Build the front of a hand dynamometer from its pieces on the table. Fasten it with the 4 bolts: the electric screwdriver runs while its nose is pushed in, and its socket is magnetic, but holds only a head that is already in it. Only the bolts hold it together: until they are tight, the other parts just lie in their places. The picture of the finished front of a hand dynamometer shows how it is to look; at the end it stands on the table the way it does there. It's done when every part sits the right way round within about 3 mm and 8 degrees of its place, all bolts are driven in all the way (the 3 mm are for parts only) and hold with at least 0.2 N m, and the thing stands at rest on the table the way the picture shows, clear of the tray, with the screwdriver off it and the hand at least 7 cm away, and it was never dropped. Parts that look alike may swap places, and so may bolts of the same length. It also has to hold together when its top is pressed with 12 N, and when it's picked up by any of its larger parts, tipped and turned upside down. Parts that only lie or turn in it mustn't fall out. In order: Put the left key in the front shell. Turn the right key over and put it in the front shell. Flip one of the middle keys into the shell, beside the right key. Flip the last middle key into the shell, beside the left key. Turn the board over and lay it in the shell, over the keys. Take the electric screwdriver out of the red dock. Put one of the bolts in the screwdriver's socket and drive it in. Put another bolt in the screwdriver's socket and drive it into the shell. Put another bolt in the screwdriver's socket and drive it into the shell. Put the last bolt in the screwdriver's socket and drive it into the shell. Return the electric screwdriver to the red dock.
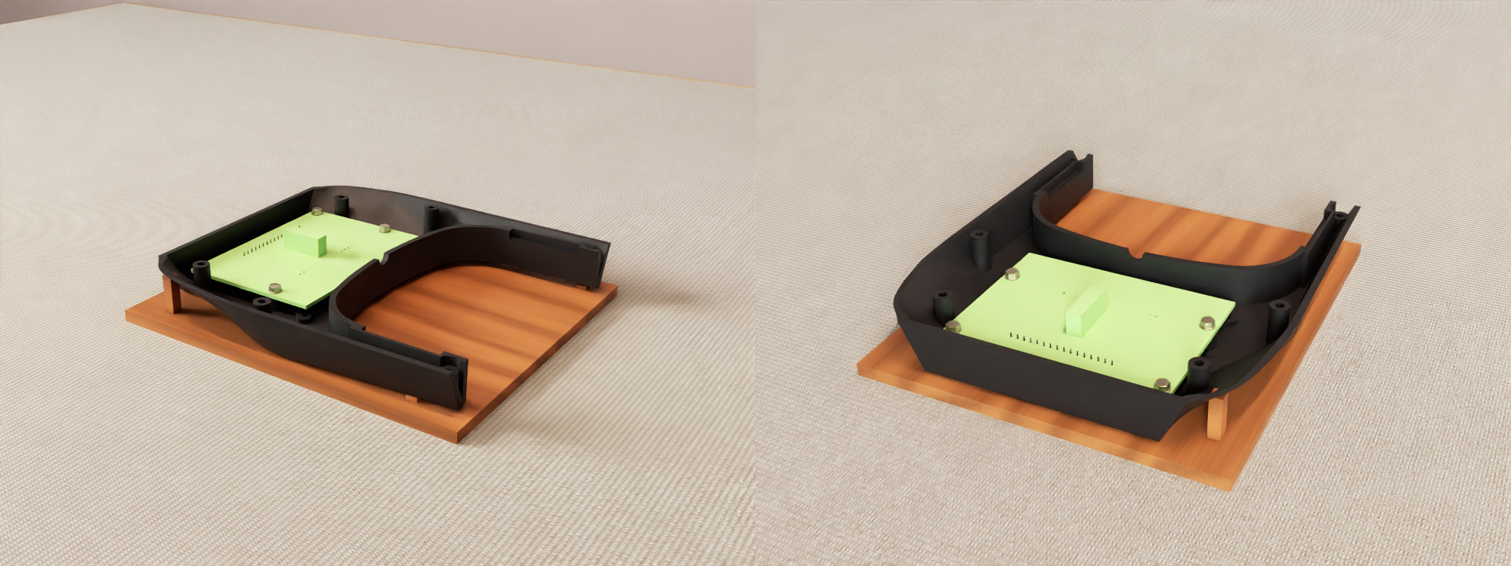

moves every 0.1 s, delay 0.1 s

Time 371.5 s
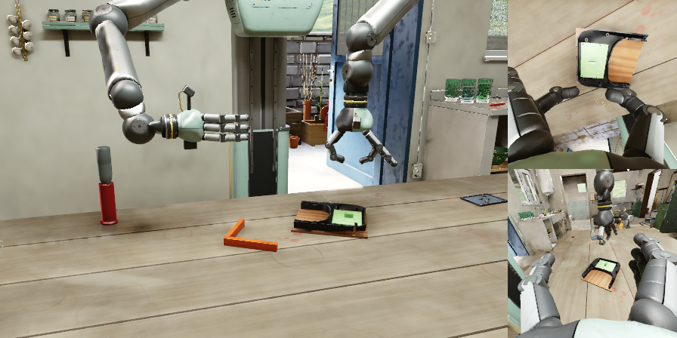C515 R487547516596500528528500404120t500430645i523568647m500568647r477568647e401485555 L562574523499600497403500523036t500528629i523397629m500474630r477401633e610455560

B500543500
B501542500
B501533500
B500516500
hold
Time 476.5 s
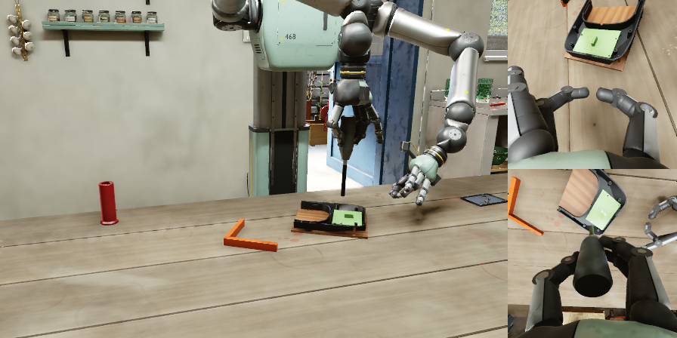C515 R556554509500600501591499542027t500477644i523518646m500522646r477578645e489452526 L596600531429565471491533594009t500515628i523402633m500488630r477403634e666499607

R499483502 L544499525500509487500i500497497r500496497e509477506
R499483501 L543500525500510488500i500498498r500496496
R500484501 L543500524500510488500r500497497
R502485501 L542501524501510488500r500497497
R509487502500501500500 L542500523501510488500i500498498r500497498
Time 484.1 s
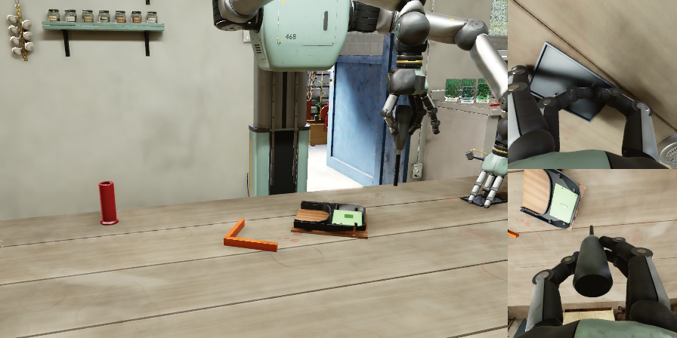C515 R590549512501600501596499528027t500477644i523518646m500522646r477578645e522454537 L683616578486599511564501577000t500509629i523407637m500495631r477402633e673490619

L499489501i500506503r500506505
L499485501i500507504r500505504
L499486500i500507504r500504503
Li500507504
L499497501i500505502
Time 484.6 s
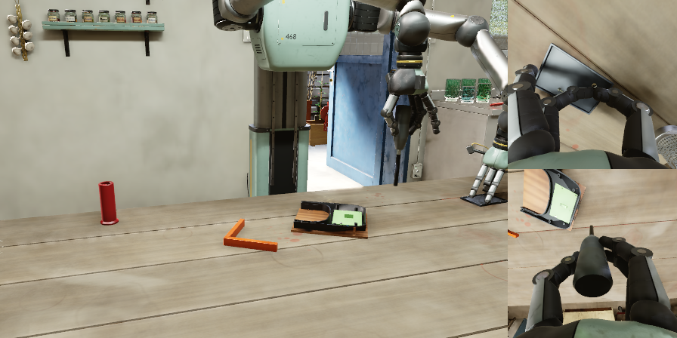C515 R590549513501600501596499528027t500477644i523518646m500522646r477578645e522454537 L683611578487599511564500577000t500509629i523416642m500495630r477409638e675487621

hold
hold
hold
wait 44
L498494501
L498487501
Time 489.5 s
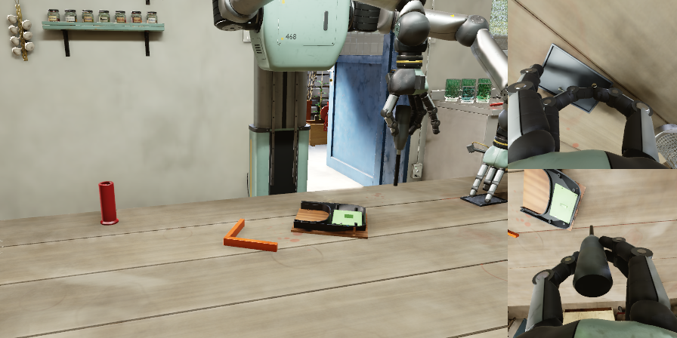C515 R590549512501600501596499528027t500477644i523518646m500522646r477578645e522454537 L683610578487598511564500577000t500509629i523422645m500495630r477411640e675486621

L496480499499498500500
L492475497498496502500
L486476494496493504500
L479483490493489506500
L474490487492485509500
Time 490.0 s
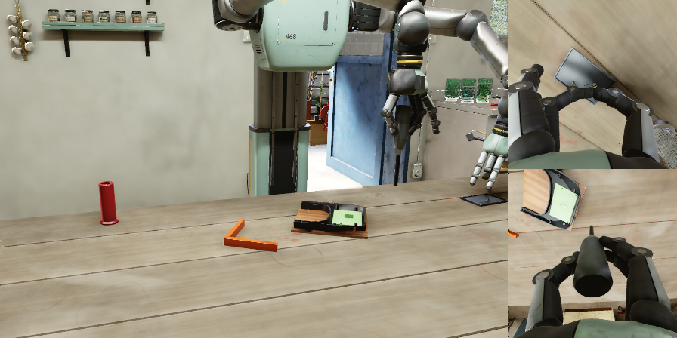C515 R590549513501600501596499528027t500477644i523518646m500522646r477578645e522454537 L679600575482598505558506582000t500509629i523422645m500495630r477411640e677482628

L470494485491483511500e502500513
L467496483491482512500
L467496484492482513500
L467497484492483514500
L467496483492483514500
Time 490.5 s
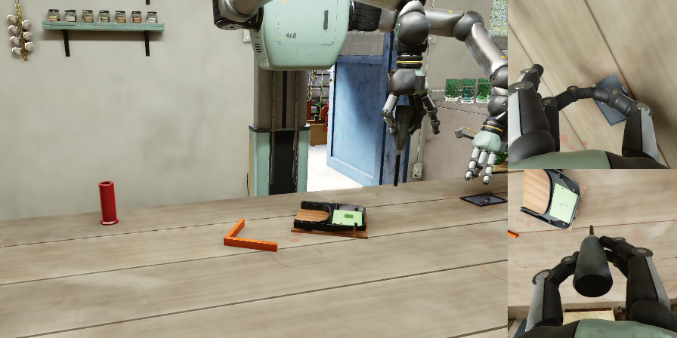C515 R590549512501600501596499528027t500477644i523518646m500522646r477578645e522454537 L662597566464592482525528593000t500509629i523422645m500495630r477411640e678482637

L466497483492484514500
L465498483493484516500
L466498483494484517500
L466497482494485517500
L466497483494486517500
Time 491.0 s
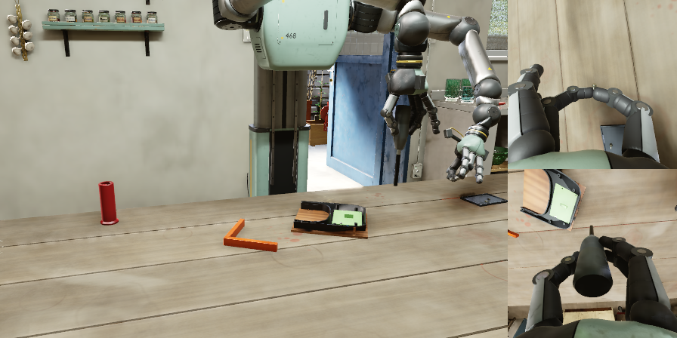C515 R590549513501600501596499528027t500477644i523518646m500522646r477578645e522454537 L646596557450578461491540591000t500509629i523422645m500495630r477411640e677486642

L466497483494486518500
L466498484495487519500e496518492
L466498484495488520500
L466498483495488520500
L466499483496489520500
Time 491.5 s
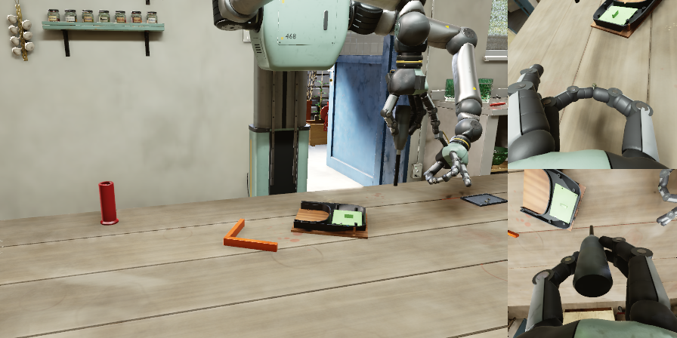C515 R590549513501600501596499528027t500477644i523518646m500522646r477578645e522454537 L628594546440554441456539581000t500509629i523422645m500496630r477411640e675495640

L466498483496490521500
L466498483496491521500
L466499482496492521500e481537486
L466498482496493522500m500509494
L466498482497494521500t500497498i500498499m500505496r500499499
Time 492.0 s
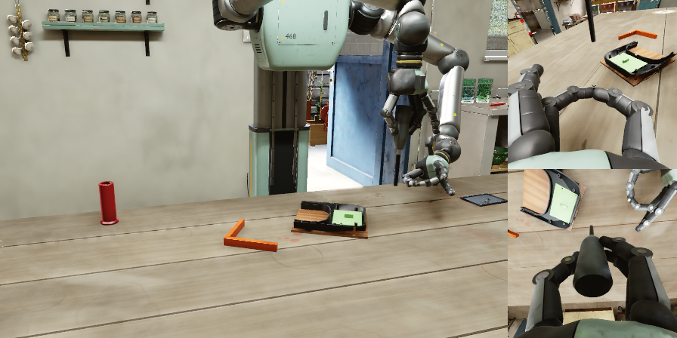C515 R590549513501600501596499528027t500477644i523518646m500522646r477578645e522454537 L609593535436522427429518568000t500509628i523422645m500496630r477411640e668512634

L467498482497495519500i500494497m500504497r500497498
L470498481497497515500i500491496r500495497
L473499480498498510500i500491496r500494496
L478499480499498505500i500493496r500495496
L481499481
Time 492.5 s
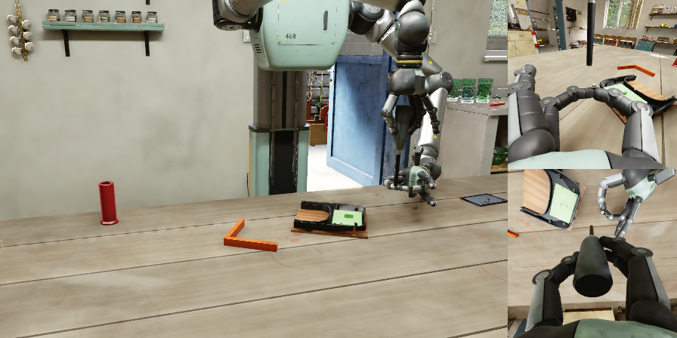C515 R590549513501600501596499528027t500477644i523518646m500522646r477578645e522454537 L594592525437501423423501563000t500509628i523414641m500496630r477408638e655530629

L486499484i500498498e491505484
L490498488i500498499r500501500
L494499494r500503502
hold
Lr500502502
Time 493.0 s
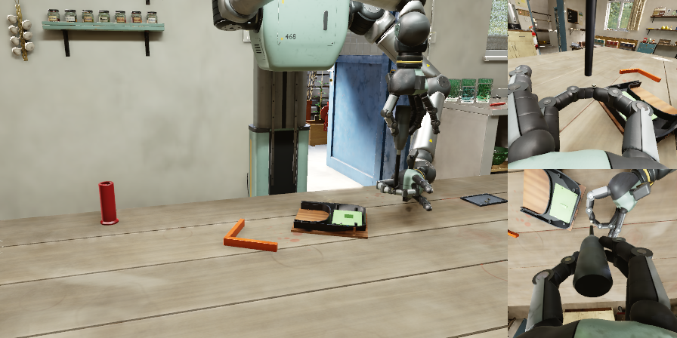C515 R590549512501600501596499528027t500477644i523518646m500522646r477578645e522454537 L588592517438500422422500562000t500509628i523409638m500496630r477407637e650533623

hold
hold
Lr500499499
Lr500497498
Lr500498498
Lr500499499
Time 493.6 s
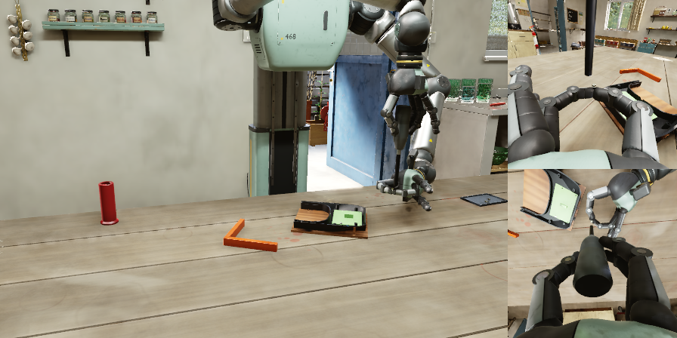C515 R590549512501600501596499528027t500477644i523518646m500522646r477578645e522454537 L588592517438500422422500562000t500509628i523409638m500496630r477408638e650533623

Lr500499499
Lr500502501
hold
hold
hold
hold
hold
hold
hold
Lt500498499
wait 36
R498498503
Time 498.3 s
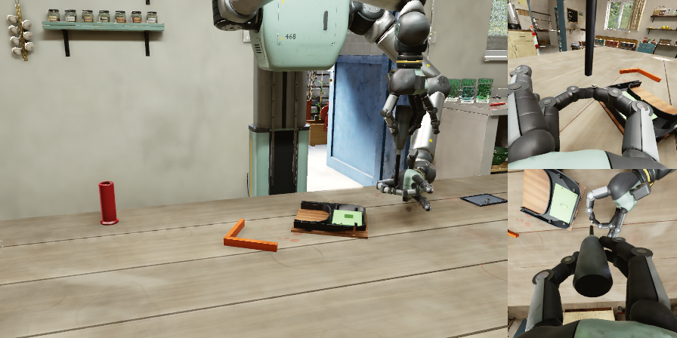C515 R590549513501600501596499528027t500477644i523518646m500522646r477578645e522454537 L588592517438500422422500562000t500509628i523409638m500496630r477409638e650533623

R497499505500500499500
R496500507
R496502507
R498502506
R499501505
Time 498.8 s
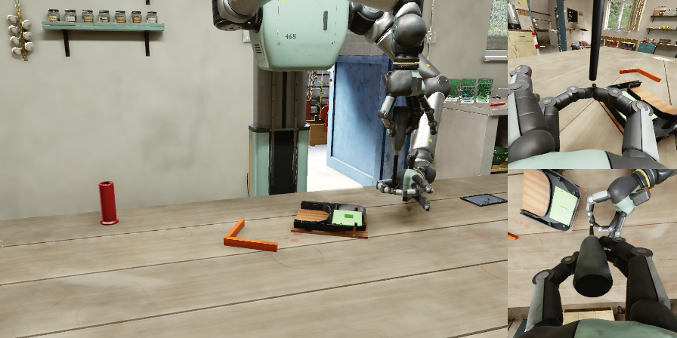C515 R589551515501600501596498528027t500477644i523518646m500522646r477578645e520455536 L588592517438500422422500562000t500509628i523409638m500496630r477409638e650533623

R499501504 L499498500
R498501502
R498501501
R498501500 Lt500497499m500505497
R498501501 Lt500497498i500501501m500506496r500502501
